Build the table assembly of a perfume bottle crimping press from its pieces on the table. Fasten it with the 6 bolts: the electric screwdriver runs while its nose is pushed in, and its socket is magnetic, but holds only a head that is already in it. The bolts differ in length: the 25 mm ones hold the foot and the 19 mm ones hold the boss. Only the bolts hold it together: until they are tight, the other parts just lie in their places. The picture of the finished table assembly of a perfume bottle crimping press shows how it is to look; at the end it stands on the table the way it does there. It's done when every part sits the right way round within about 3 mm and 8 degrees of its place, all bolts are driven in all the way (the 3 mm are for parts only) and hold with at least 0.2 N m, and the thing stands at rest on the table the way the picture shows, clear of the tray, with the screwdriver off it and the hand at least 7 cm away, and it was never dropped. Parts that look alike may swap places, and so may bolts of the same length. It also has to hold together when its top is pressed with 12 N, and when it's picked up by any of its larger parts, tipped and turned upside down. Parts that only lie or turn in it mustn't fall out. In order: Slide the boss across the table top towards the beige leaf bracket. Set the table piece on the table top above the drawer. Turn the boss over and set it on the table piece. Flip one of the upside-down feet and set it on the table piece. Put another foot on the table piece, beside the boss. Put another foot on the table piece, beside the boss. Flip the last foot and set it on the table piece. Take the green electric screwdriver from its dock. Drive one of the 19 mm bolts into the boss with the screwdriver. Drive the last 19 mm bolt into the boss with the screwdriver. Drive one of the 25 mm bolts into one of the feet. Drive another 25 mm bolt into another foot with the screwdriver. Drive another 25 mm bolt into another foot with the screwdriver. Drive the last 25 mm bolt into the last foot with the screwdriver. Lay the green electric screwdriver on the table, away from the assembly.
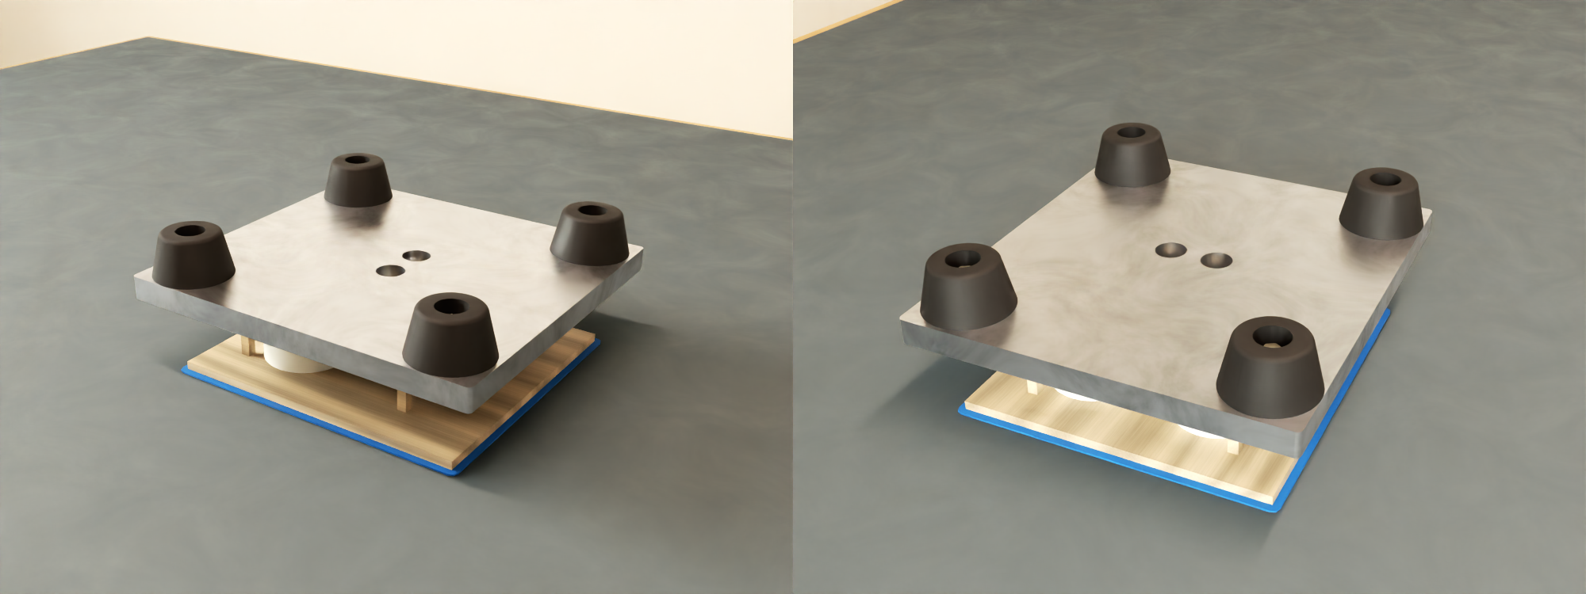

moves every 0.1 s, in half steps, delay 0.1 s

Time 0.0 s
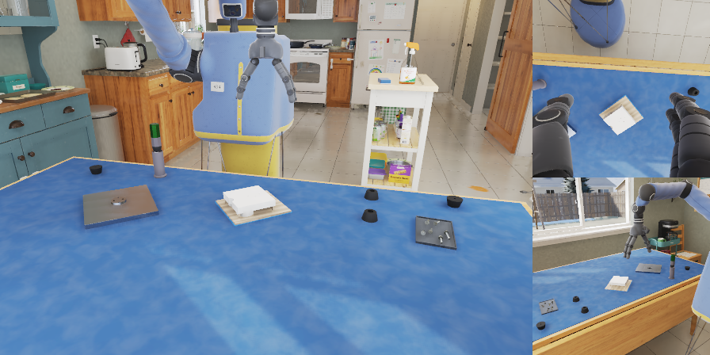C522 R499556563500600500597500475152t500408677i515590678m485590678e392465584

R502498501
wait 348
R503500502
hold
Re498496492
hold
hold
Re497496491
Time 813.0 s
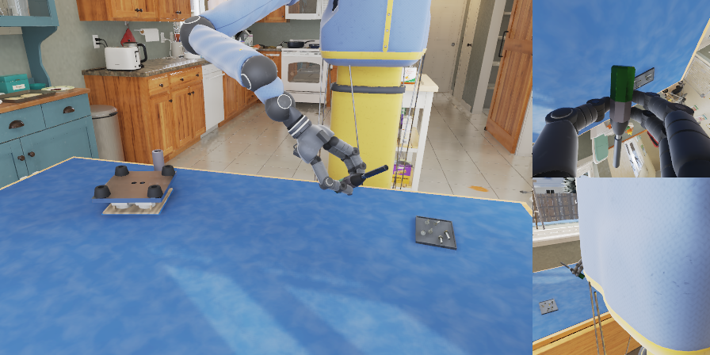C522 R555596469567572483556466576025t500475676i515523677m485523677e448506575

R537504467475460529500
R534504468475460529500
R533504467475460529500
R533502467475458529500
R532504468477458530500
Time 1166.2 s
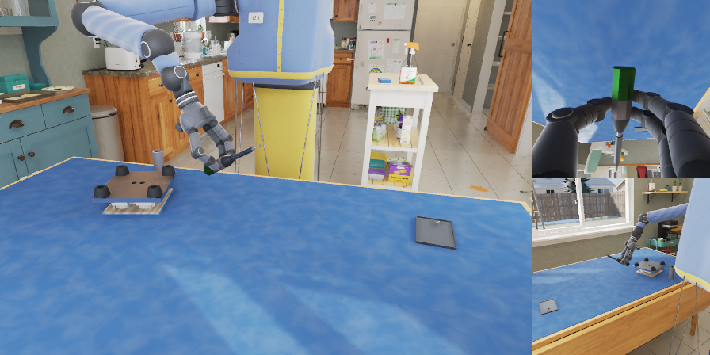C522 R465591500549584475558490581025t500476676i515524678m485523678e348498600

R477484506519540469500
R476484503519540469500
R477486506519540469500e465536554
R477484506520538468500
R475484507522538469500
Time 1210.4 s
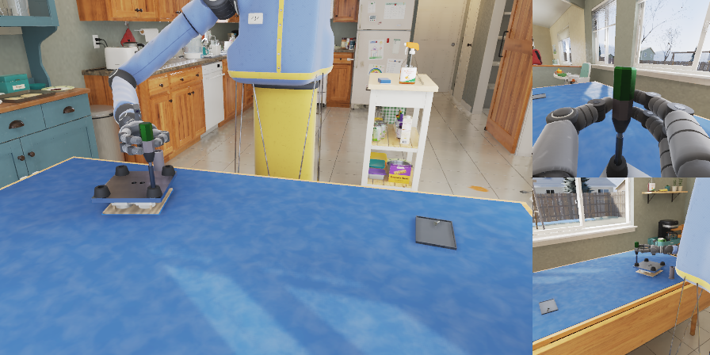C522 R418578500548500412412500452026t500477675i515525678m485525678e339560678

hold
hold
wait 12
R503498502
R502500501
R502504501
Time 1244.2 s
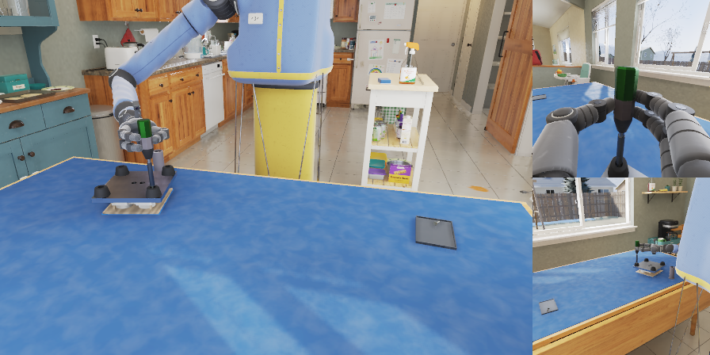C522 R417576501548500412412500452025t500480673i515528680m485528679e339560679

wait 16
Rt500529484
hold
hold
R502494504
R503494507
R504496508
hold
hold
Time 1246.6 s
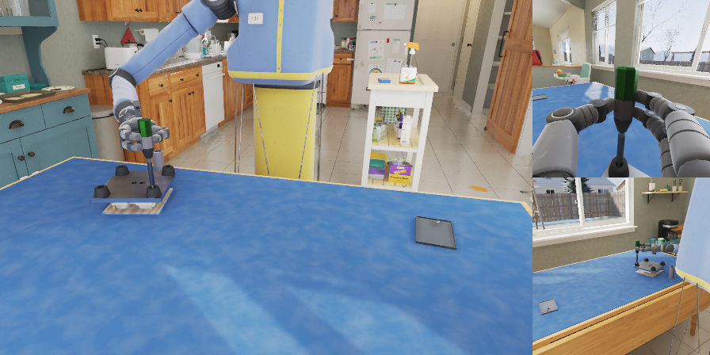C522 R418576502548500412412500452025t500480673i515528680m485528679e339560680

hold
hold
hold
hold
hold
hold
hold
hold
hold
Rm500475491
hold
hold
hold
hold
hold
Rt500529485
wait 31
Rm500474491
hold
R503496499
R501498496
R501502496
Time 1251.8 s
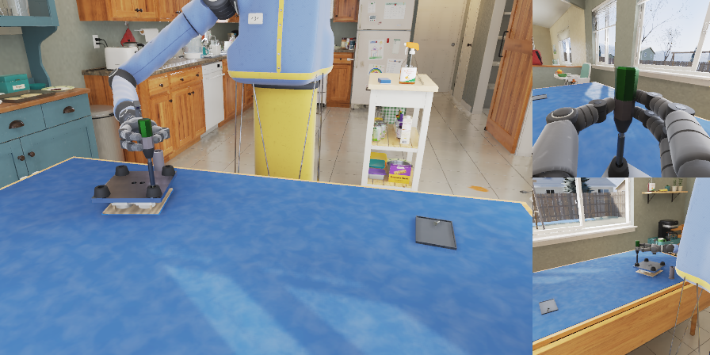C522 R418576502548500412412500452025t500480673i515528680m485528679e339560680

R501504498
R502504501
R502504501
R503504502
R503496502
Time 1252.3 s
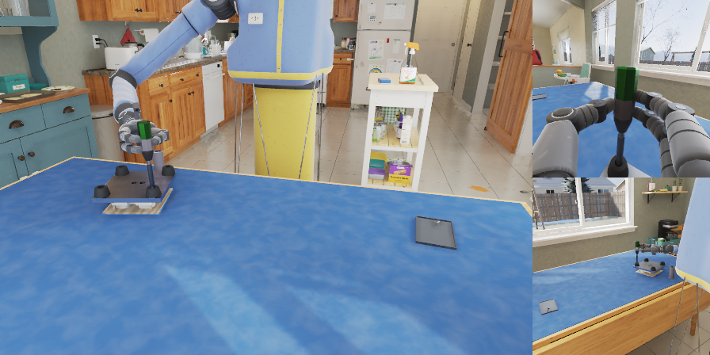C522 R417577501548500412412500452025t500480673i515528680m485528679e340560679

hold
hold
hold
hold
hold
hold
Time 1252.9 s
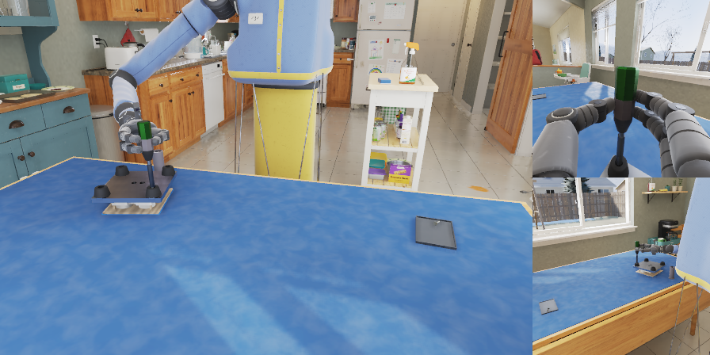C522 R417577501548500412412500452025t500480673i515528680m485528679e339560679

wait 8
R502494501
R502490501
R504488501
R504490501
hold
hold
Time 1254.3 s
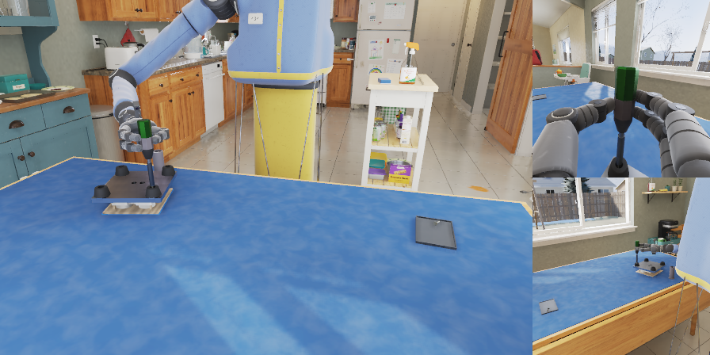C522 R417576501548501412412500452025t500480673i515528680m485528679e339560679

hold
hold
hold
hold
hold
hold
Rt500528486
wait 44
R504494501
R507494500
R507496500
hold
R504496501
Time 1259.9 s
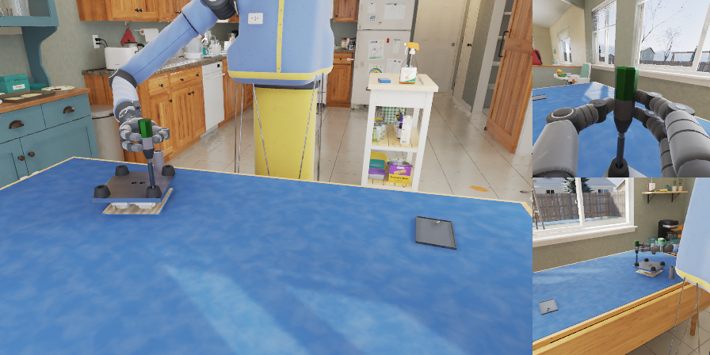C522 R418576500548501412412500452025t500480673i515528680m485528679e339560679

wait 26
Rm500474490
hold
hold
hold
hold
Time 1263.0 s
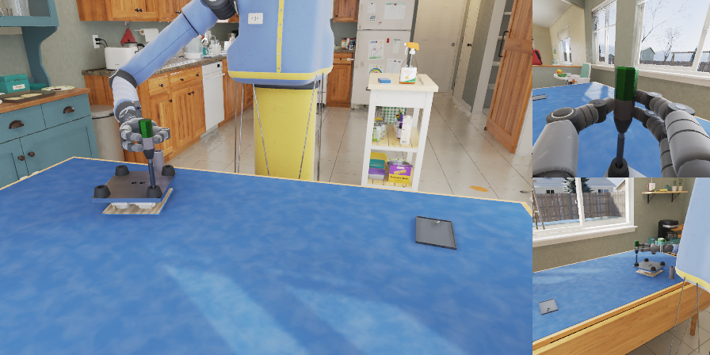C522 R418576500548501412412500452025t500480673i515528680m485528679e340560679

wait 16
R503496502i500473490
R505496503
R505496506
R507496507
hold
hold
hold
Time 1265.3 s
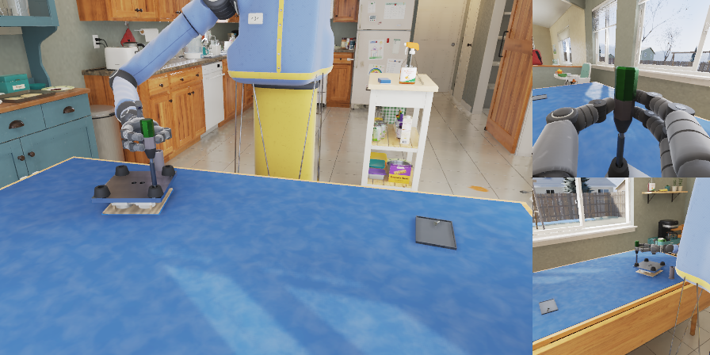C522 R419576501548501412412500452025t500480673i515528679m485527679e340561679

hold
Rm500474491
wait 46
R501496498t500528486
R498496496
R498500496
R501504498
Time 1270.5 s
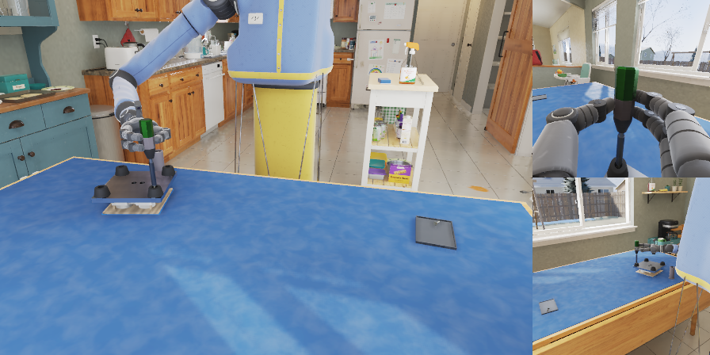C522 R418576500548500412412500452025t500480673i515528679m485527679e340561679

R502506501
R502504501
R502502501
R502502501
R502502501
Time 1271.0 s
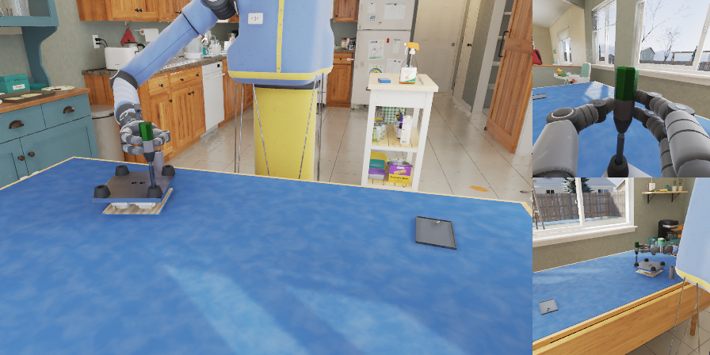C522 R418578500548500412412500452025t500480673i515528679m485527679e340561679

hold
R502496501
hold
hold
hold
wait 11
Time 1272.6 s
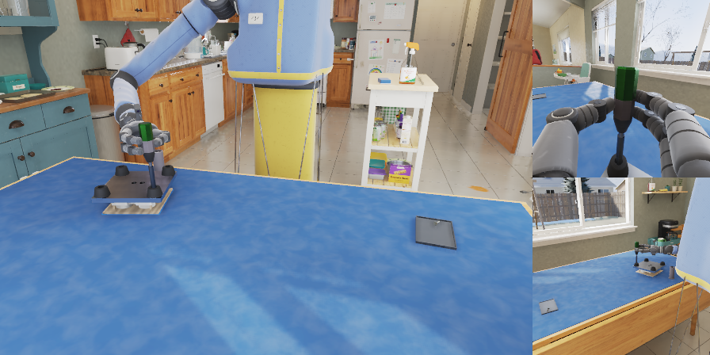C522 R418578500548500412412500452025t500480673i515528679m485527679e340561679

hold
R503498502
R503500502
R504502501
R503504499
R502504501
R502504501
R503504502
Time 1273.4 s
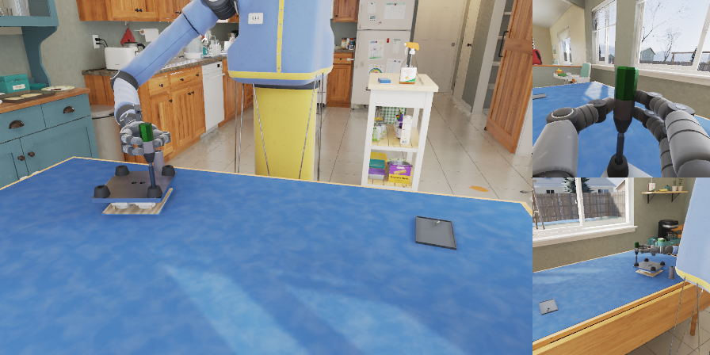C522 R418579500548500412412500452025t500480673i515528679m485527679e341562679

R503504502
hold
R502504501
hold
R503504502
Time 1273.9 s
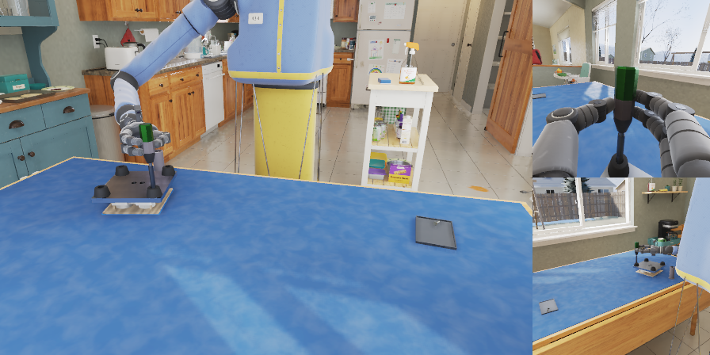C522 R418579500548500412412500452025t500480673i515528679m485527679e341562679

R503506502
hold
hold
Rt500527487m500472489
Rt500524490i500470488
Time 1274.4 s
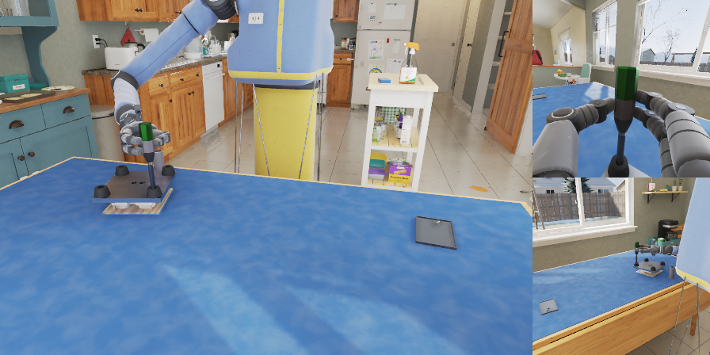C522 R418578500549500413413499451025t500481673i515528680m485528680e341562679

Ri500471488
hold
Rt500527488i500474490m500475490
Rt500527488i500473490m500474490
hold
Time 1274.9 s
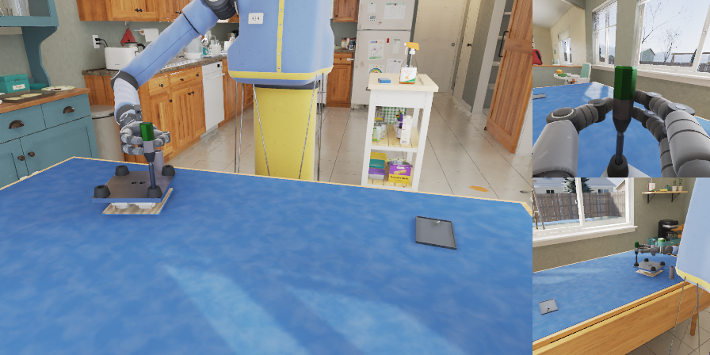C522 R418579500548500413413499452026t500478674i515526679m485526678e341562679

R503500502
R502494501t500526489i500472489
R503494502
R503484502t500527488
R503486502i500474490
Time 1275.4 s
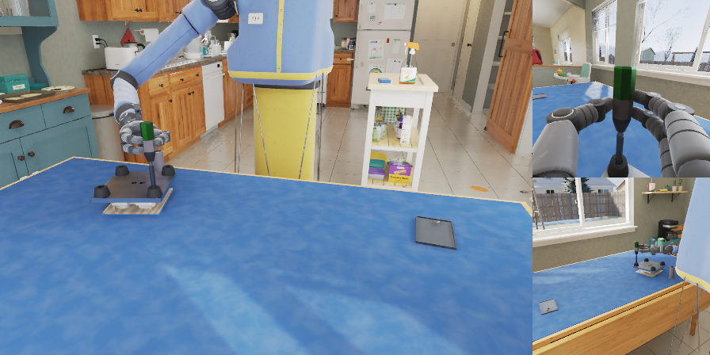C522 R418578500548501413413500452026t500477675i515525678m485526678e340561679

R503486502
Rt500528487
Rm500475491
Rm500476491
hold
hold
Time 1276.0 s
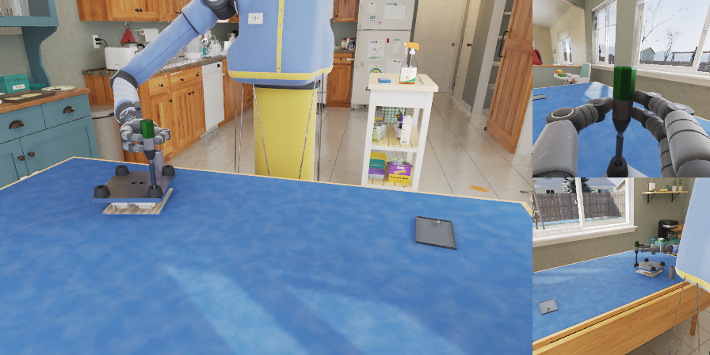C522 R418577500548501412412500452026t500477675i515525678m485525678e340561679

hold
hold
hold
hold
hold
hold
Ri500475490
hold
hold
hold
hold
hold
hold
hold
hold
hold
hold
Rt500529487
hold
hold
hold
hold
hold
hold
hold
hold
Rt500529486
hold
hold
hold
hold
hold
hold
hold
hold
hold
Ri500475491
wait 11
R500496500
R498496499
R496494499
R497494501
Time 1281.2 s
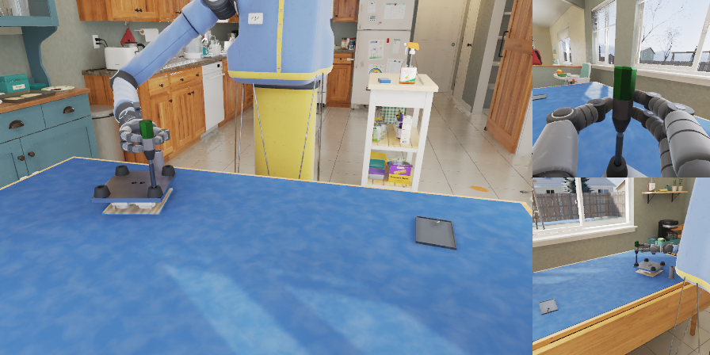C522 R418577500548500412412500452026t500477675i515525678m485525678e340561679

hold
R502496501
hold
hold
hold
hold
hold
hold
Rm500477492
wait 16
Rt500530485
hold
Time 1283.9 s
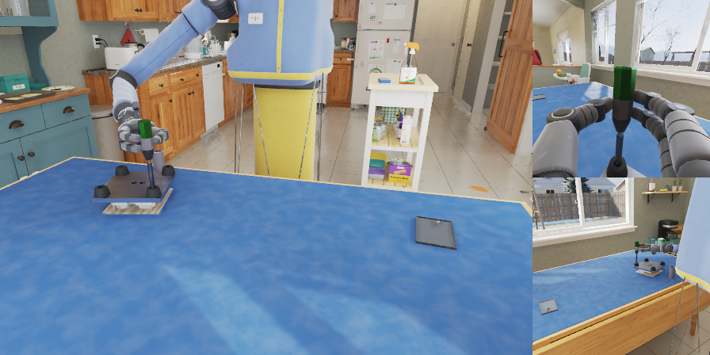C522 R417577500548500412412500452026t500477675i515525678m485525678e340561679

hold
hold
hold
hold
hold
hold
hold
hold
hold
Ri500475491
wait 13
R503500499
R503504499
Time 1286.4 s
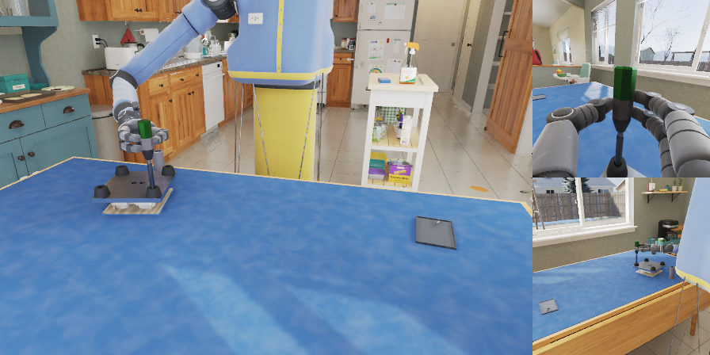C522 R417577500548500412412500452026t500478675i515526679m485526678e340561679

R503506499
R502504501
R502496501
hold
hold
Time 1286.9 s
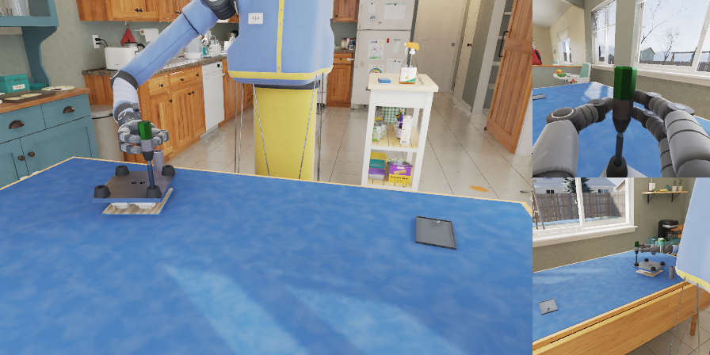C522 R417577500548500412412500452026t500478675i515526679m485525678e340561679

hold
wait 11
R502492501
R501486503
hold
R503492502
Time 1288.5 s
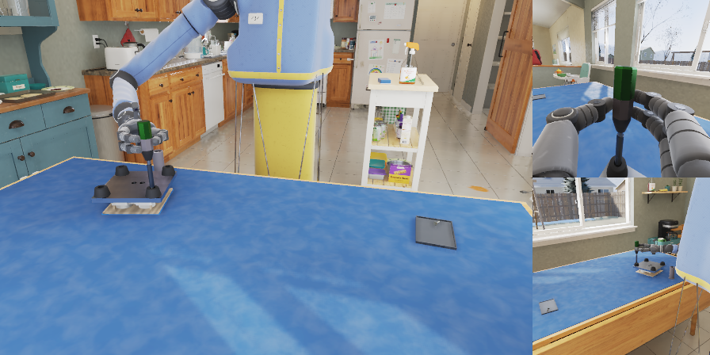C522 R417576500548501412412500452026t500478675i515526679m485526678e340561679

hold
hold
hold
hold
hold
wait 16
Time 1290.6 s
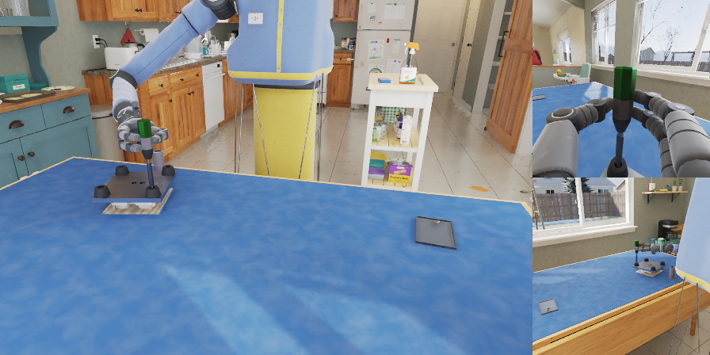C522 R417576500548501412412500452026t500478675i515526679m485526678e340561679

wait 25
Rm500477492
hold
hold
hold
hold
hold
hold
R506496502
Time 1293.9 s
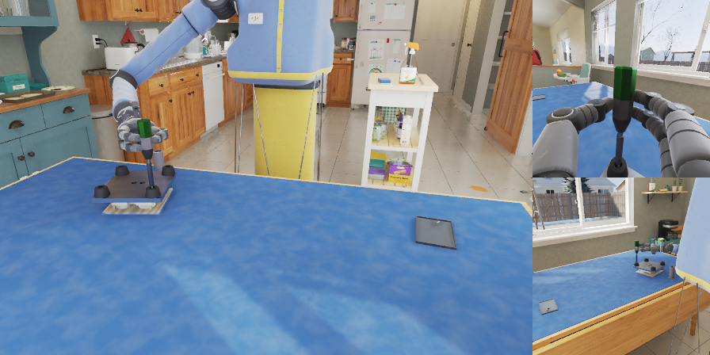C522 R417576500548501412412500452026t500478675i515526679m485526678e340561679

R509496501
R511496502
hold
R506496502
hold
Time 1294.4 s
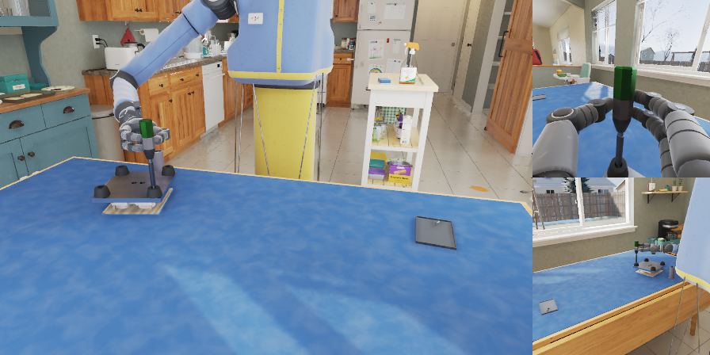C522 R418576500548501412412500452026t500478675i515526679m485526678e340561679

hold
hold
hold
hold
hold
hold
hold
hold
hold
hold
hold
hold
hold
hold
hold
hold
hold
hold
hold
hold
hold
Rt500530485
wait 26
R504494505
hold
R504496505
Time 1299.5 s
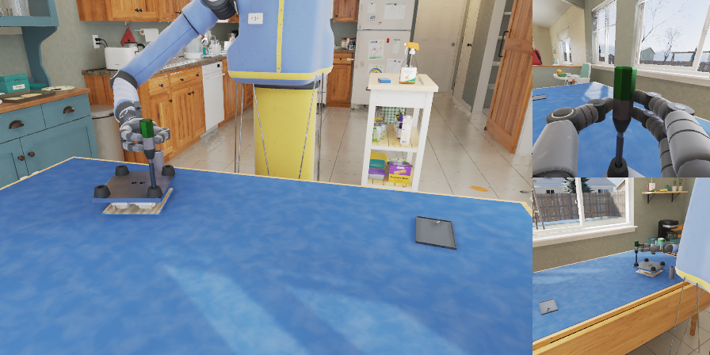C522 R419576500548501412412500452026t500478675i515526679m485526678e340561679

hold
hold
hold
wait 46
R502496501
R501498498
